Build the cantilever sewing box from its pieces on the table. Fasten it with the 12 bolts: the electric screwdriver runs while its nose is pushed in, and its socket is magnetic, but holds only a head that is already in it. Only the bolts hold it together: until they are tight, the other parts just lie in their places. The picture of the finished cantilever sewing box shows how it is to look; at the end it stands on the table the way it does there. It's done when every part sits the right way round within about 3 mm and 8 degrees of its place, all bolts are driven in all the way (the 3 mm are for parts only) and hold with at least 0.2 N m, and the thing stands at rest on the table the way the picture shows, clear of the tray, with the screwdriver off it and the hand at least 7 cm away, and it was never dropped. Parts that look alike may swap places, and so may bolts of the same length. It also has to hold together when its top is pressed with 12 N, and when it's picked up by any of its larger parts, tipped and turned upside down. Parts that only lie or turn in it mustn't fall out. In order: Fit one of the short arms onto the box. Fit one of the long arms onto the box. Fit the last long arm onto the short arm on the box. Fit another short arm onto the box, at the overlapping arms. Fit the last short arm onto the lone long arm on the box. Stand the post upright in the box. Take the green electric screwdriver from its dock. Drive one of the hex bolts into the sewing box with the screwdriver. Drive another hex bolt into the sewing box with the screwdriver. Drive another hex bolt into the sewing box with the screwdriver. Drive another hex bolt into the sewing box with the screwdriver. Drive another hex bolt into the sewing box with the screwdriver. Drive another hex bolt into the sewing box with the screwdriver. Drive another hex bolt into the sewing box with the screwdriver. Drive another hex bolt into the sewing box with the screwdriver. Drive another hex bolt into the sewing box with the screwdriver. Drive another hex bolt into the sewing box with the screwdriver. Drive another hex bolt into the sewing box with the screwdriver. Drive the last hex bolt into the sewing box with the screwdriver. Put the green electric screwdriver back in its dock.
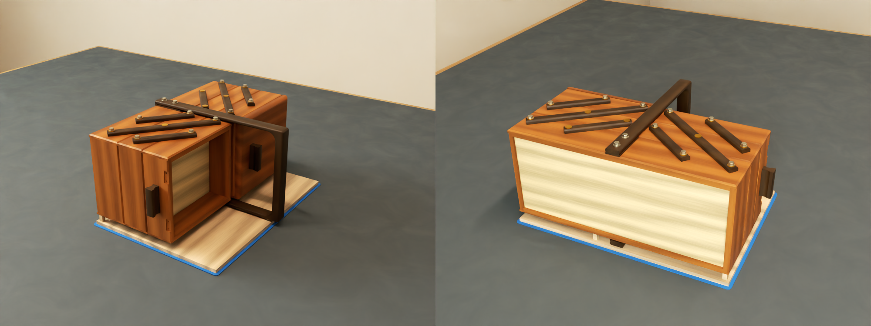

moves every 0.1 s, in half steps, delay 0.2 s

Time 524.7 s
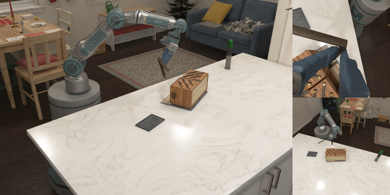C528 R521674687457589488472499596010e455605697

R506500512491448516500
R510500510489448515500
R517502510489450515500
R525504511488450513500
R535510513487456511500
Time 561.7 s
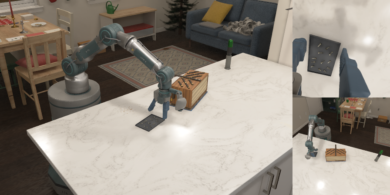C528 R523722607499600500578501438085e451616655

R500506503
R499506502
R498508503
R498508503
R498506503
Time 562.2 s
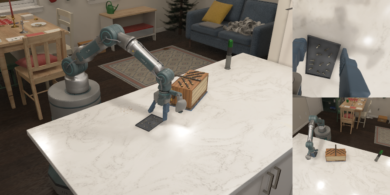C528 R522724607499600500579501438085e451617654

R497506500
R497506500
R499504502
R502502501
R502502501
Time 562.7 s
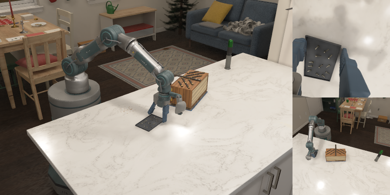C528 R522727607499600500579501438085e452618654

R499502502
R499502502
R499504502
R499498502
hold
hold
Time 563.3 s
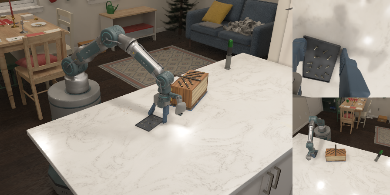C528 R522728607499600500579501438085e452618654

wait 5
R498498503
R494496508498498499500
R488494513500494500500
R484494518500490500500
R484496518500486500500
R482498521500486500500
R481498523502484501500
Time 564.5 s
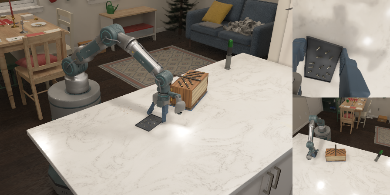C528 R521727609500600500581500442085e450615656

R482500521502484501500
R480500520500484500500
R480500520500484500500
R477500521502484501500
R480500517500484500500
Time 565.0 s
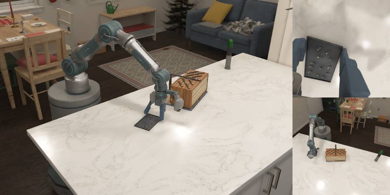C528 R517727614500600500588500453085e448611658

R479500519499484502500
R477498518499484502500
R478500516502484501500
R478500516502484501500
R477500515500484503500
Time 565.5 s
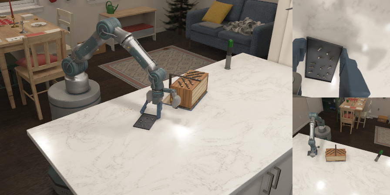C528 R513727617500600500594499466085e445608660

R475500517500482503500
R474500515500482500500
R475500514500484500500
R476500512500484500500
R476500512500484503500
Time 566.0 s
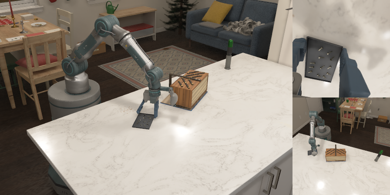C528 R508727621501600500598499480085e443604662

R473500513500484503500
R475500511500484503500
R473500510500484503500
R473500510500484503500
R473500510500484503500
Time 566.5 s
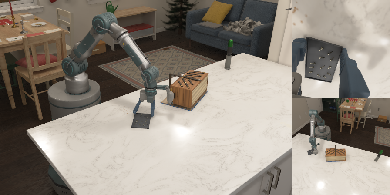C528 R504727623501600500600499493085e440602663

R474500508500484503500
R472500507499484502500
R472500507500484500500
R471500506500484503500
R472500504500484503500
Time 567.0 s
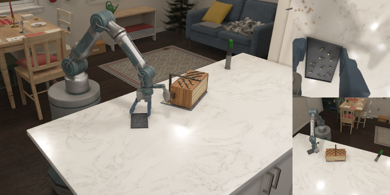C528 R498727625501600500600499506085e437599664

R475498504500486503500
R482498504502490501500
R496494502
R503484502
R506472502499500502500
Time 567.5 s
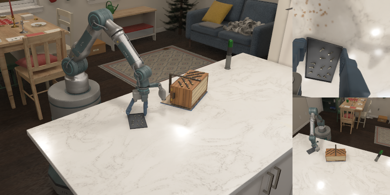C528 R494727626500600501598499517085e435597664

R503462502
R502462501
R499476502
R499490502
hold
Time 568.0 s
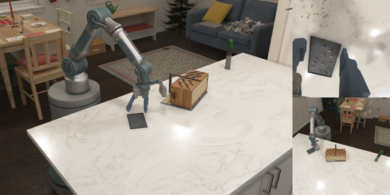C528 R495720626500600500598500518085e433595666

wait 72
R499494502
R502478504
R507458510498498499477
R521444533497494498500
R532442558495488496500
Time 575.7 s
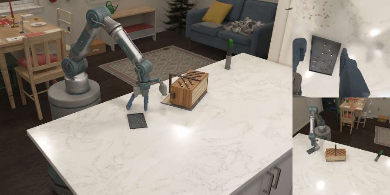C528 R495717626500600501598500518085e431594668

R545446578492480497500
R549452585491474496500
R551454589489470495500
R551454589490468493500
R553456591492468491500
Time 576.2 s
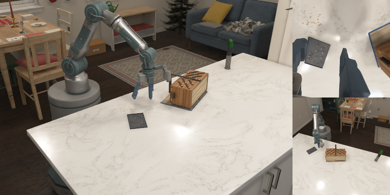C528 R505705643503600494595499532061e429589680

R554458589492468491500
R556458593493468490500
R556458593493468490500
R556460593493468490500
R554462592493468490500
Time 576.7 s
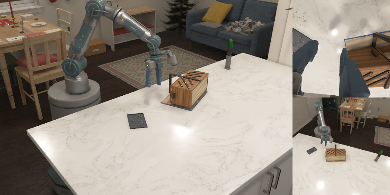C528 R519694666512598488581497558062e427586691

R553464591494468488500
R553462591495470486500
R553460591495470486500
R553460591497470488500
R547466584497474490500
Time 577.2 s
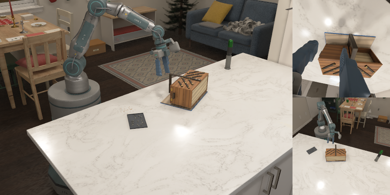C528 R533685689525596486562495578062e428586700

R543470574499482492500
R536476559499488494500
R528480546
R515488526
hold
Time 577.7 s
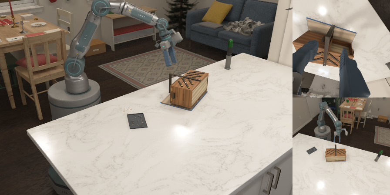C528 R544678708533594488547494588062e433589705

hold
R498498499501500498500
hold
hold
hold
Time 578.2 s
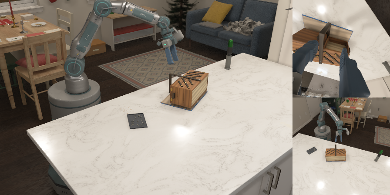C528 R546677710534593489547493588062e433589706

hold
B502504500
B506511500
B512520501
B517529501
B522538501
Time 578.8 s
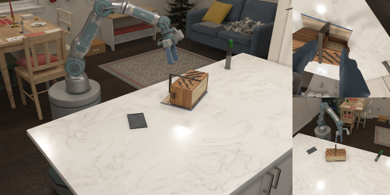C528 R548677712534593489547493588062e437589709

B526545501
B529551502
B532557502
B534561502
R497496500 B536563502
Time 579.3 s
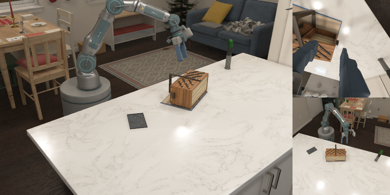C528 R567677728534593489547493588062e457589726

B537564502
B537564502
B536563502
B534559502
B531555502
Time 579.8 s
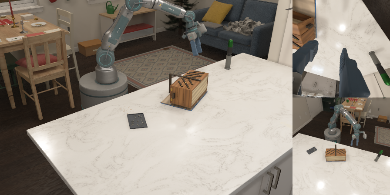C528 R596677753534593489546493588062e485589749

B528549501
B524543501
B520536501
B515527501
B511518501
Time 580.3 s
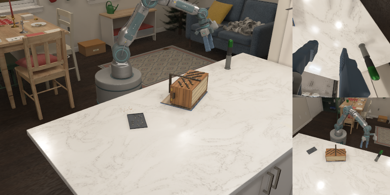C528 R618677773534593490546493589062e506589767

B505509500
hold
hold
hold
hold
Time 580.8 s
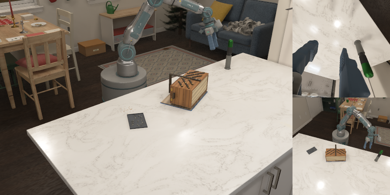C528 R623677778534593490546493589062e510589771

hold
hold
hold
hold
hold
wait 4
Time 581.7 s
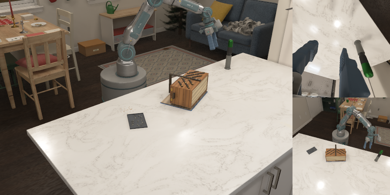C528 R623677778534593490546493589062e510589771

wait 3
R506490512498498499500
R515482531498494499500
R530472557495484496500
R540464574493476492500
R551458587491468488500
R554458589489466487500
R557464584491468488500
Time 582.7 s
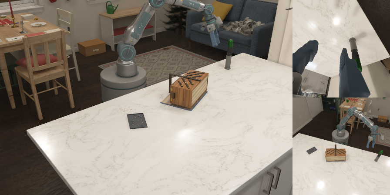C528 R630671790538592490534496594062e515592777

R555474577493472490500
R547492557496480492500
R535512533
R521518513
R508508503
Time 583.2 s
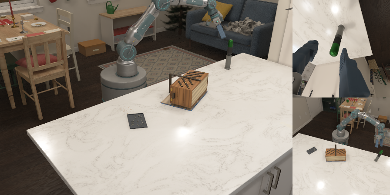C528 R644666809547588494511501599062e523600784

hold
hold
hold
hold
hold
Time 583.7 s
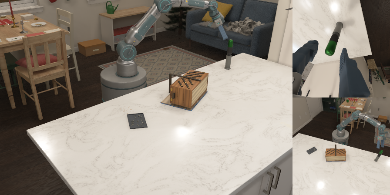C528 R646668810548588494511500599062e525601784

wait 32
R498498499
R505514496
R515534493500498497500
R527560487
R532576484
R534580480
R533568482
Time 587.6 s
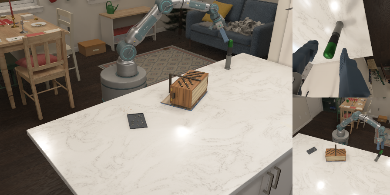C528 R650677808548587495510500599062e530606784

R526550485
R518536489
R509520492
hold
hold
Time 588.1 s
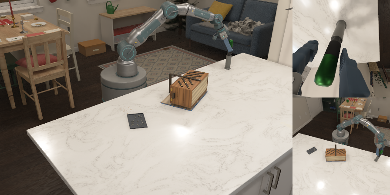C528 R657692805548587495510500599062e536613784

hold
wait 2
R498496499501500498460
R498496499501500498460
R498496499500500500460
R497498500500500500460
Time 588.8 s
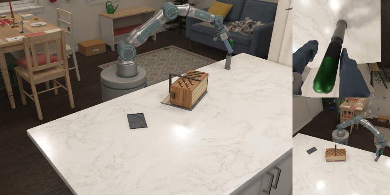C528 R658693805549587495510500599055e536612784

R498498503
hold
hold
hold
hold
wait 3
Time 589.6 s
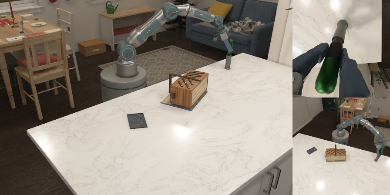C528 R658693804549587494510501599036e537613784

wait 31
R498492503
R498478503
R496458502
R496432502
R498416499
R500410497
R498408499
